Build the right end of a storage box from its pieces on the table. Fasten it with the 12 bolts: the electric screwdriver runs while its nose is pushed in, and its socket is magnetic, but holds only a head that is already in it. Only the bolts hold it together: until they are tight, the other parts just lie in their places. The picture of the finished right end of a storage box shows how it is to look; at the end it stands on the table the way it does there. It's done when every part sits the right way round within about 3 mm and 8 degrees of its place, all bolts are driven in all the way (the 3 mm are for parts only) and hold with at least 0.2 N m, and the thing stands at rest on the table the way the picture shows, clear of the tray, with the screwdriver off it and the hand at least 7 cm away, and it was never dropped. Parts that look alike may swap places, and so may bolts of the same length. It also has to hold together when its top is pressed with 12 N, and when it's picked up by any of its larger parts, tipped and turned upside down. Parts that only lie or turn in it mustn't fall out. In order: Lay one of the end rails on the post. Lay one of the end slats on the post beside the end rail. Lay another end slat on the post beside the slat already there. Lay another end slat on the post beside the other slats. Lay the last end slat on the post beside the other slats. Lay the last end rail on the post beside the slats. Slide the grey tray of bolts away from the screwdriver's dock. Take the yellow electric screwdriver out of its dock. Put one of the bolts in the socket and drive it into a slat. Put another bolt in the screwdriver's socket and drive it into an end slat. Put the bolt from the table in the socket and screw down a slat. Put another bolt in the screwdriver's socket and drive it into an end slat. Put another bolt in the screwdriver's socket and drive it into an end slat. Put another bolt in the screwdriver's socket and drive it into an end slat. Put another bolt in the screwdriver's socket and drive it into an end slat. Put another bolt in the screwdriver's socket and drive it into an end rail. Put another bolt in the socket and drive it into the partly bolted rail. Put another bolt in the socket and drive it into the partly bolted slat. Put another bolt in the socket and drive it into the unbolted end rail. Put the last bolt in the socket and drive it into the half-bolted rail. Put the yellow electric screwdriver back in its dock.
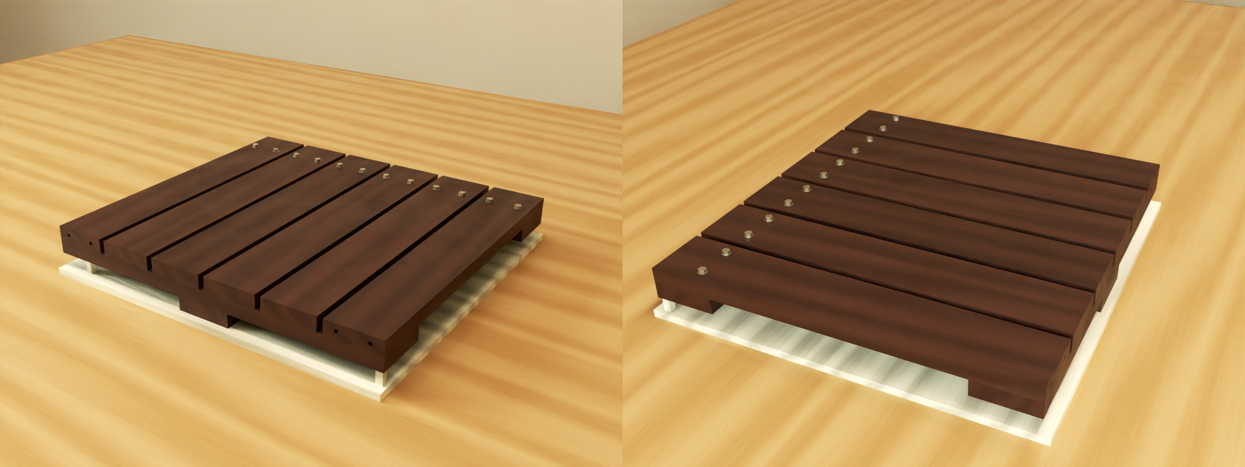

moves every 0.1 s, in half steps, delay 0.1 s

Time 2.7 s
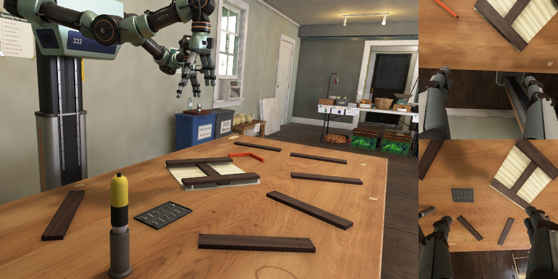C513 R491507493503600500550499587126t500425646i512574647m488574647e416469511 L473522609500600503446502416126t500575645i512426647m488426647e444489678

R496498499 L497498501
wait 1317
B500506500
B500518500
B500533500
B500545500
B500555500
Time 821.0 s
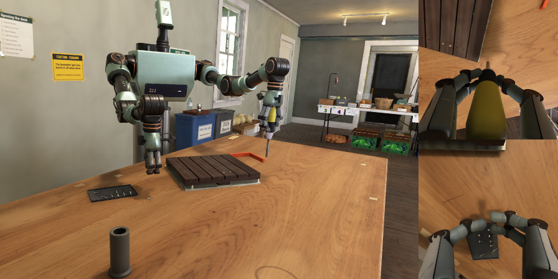C513 R453586497497600497539499408005t500488629i512510630m488510630e417543566 L566545540496600497583505556023t500521645i512481646m488480646e528512610

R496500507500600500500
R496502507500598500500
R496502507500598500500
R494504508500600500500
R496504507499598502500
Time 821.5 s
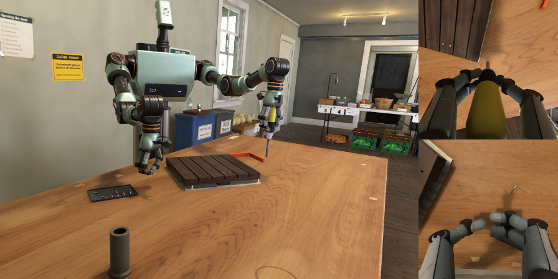C513 R454587498496600501451499413005t500488629i512510630m488510630e417544567 L566545540496600497583505556023t500521645i512481646m488480646e528512610

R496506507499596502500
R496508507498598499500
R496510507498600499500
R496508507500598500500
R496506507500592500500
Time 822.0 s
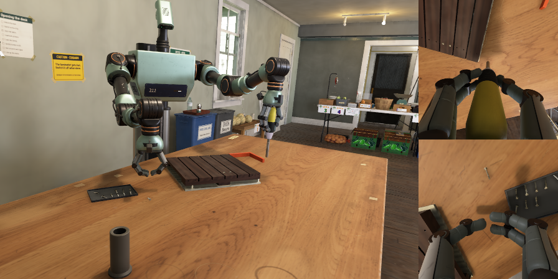C513 R453590499497600503401498484005t500488629i512510630m488510630e416546568 L566545540496600497583505556023t500521645i512481646m488480646e528512610

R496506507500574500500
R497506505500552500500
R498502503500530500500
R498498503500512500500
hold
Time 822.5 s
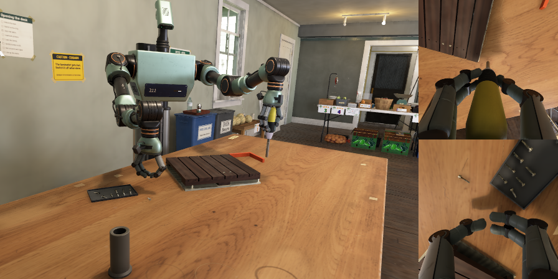C513 R453591499499600504406498534005t500488629i512510630m488510630e415548569 L566546540496600497583505556023t500521645i512481646m488480646e528512610

hold
hold
hold
R499498502
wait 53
R498496503
R498492503
R498486503
R499474502
R499470502
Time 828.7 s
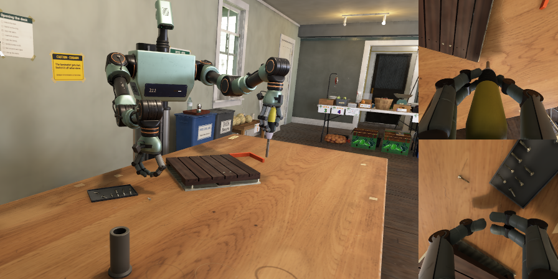C513 R453590499499600504406498534005t500488629i512510630m488510630e415548569 L566546540496600497583505556023t500521645i512481646m488480646e528512610

R499474502
R498484503
R499492502
R499496502
hold
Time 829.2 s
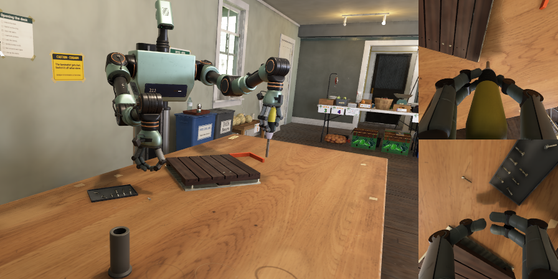C513 R453585499499600504406498534005t500488629i512510630m488510630e416546568 L566545540496600497583505556023t500521645i512481646m488480646e528512610

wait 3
B501497500
B507488500
B514474501
B520464502
B520462501
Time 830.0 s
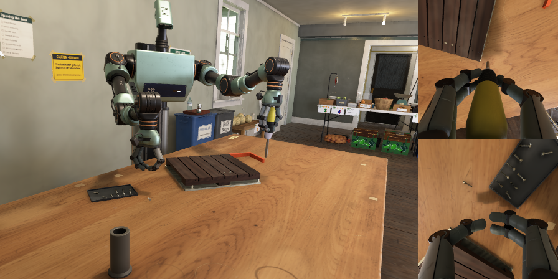C513 R449585494499600503406498534005t500488629i512510630m488510630e410546559 L563545535495600497583506556023t500521645i512481646m488480646e522511601

B516470500
B508485500
hold
hold
hold
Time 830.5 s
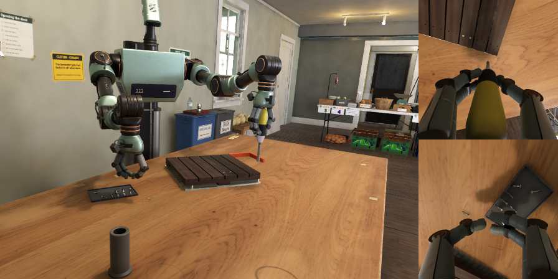C513 R442585483499600504406498534005t500488629i512510630m488510630e406547552 L556545524496600497583505556023t500521645i512481646m488480646e518512594

hold
hold
hold
hold
hold
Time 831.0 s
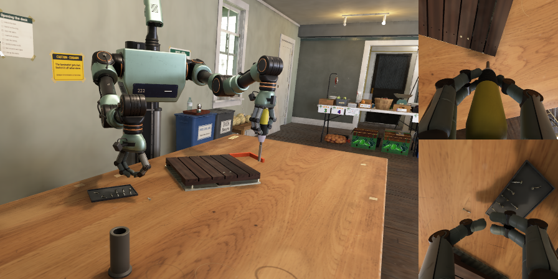C513 R442586483499600504406498534005t500488629i512510630m488510630e405546552 L556546524496600498583505556023t500521645i512481646m488480646e518512594

hold
hold
hold
hold
hold
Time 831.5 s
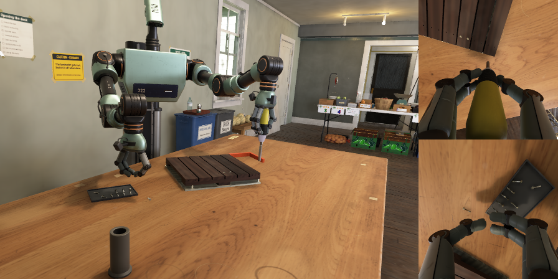C513 R443585483499600504406498534005t500488629i512510630m488510630e405546552 L556545524496600497583505556023t500521645i512481646m488480646e518512594

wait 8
R505500503
R515504503498498496500
R535512502497496493500
R557524502497494491500
R561524502495496489500
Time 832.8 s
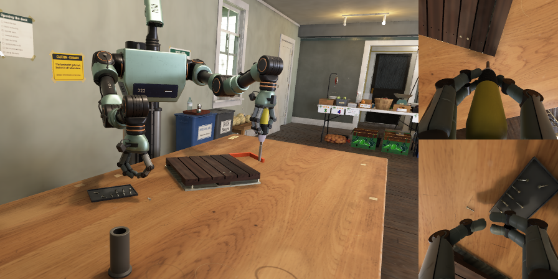C513 R446587483501600503405500533005t500488629i512510630m488510630e407546553 L556545524496600497583505556023t500521645i512481646m488480646e518512594

R545518504496496492500
R524508504496498495500
R508502503
hold
hold
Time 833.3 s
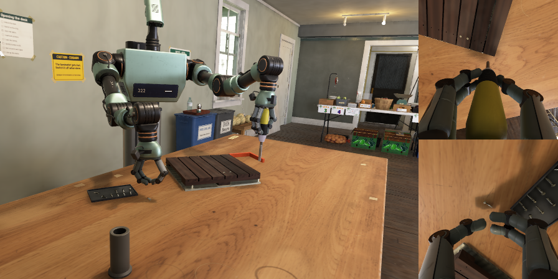C513 R457592483507600500405507530005t500488629i512510630m488510630e411545554 L556545524496600497583505556023t500521645i512481646m488480646e518512594

hold
hold
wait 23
R500508500502498501500 Lm500518493
R498524496503498507500
R497536493505498511500
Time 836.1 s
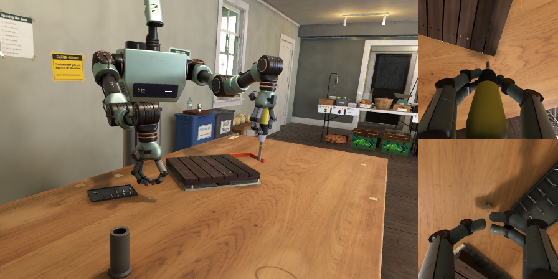C513 R457592483507600501405506529005t500488629i512510630m488510630e411544554 L556545524496600497583505556023t500521645i512481646m488480646e518512594

R499540494505498511500
R499532497502498508500
R499524502
R498514503
R498510503t500501500i500499500m500499500
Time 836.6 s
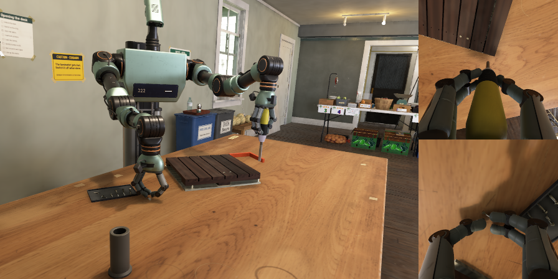C513 R457603481499600504404498528005t500488629i512510630m488510630e414537550 L556546524496600497583505556023t500521645i512481646m488480646e518512594

R498506503t500505500i500495500m500495500
hold
Ri500495500m500495500
Rt500499500i500499500m500499500
Rt500505497i500496498m500496498
